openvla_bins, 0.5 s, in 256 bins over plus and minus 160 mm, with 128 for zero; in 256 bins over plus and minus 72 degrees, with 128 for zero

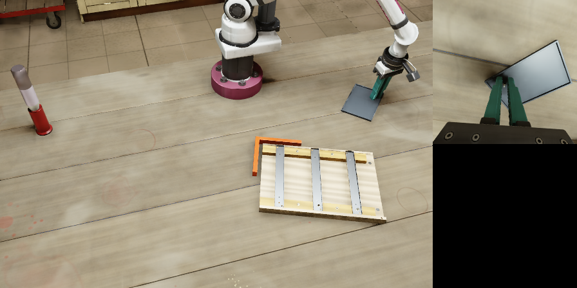R 510 -157 1346, -4 60 80, -92 29 -26, 10. Camera 1668, 0 -67 -74

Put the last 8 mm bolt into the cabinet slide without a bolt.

128 128 128 128 128 128 11
